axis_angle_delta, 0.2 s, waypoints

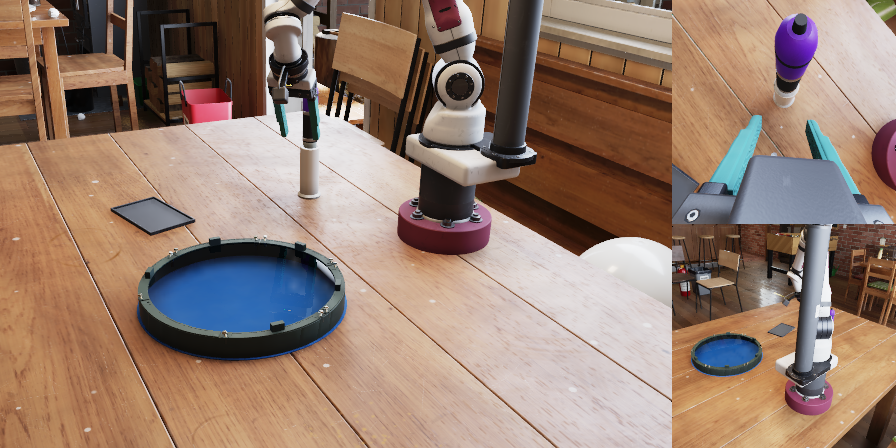R 184 -232 156, -29 -31 -90, -73 69 0, 52. Camera 787 1018 585, -44 -80 -41, -88 47 3

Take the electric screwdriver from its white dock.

position: -0.2 -0.2 0.0
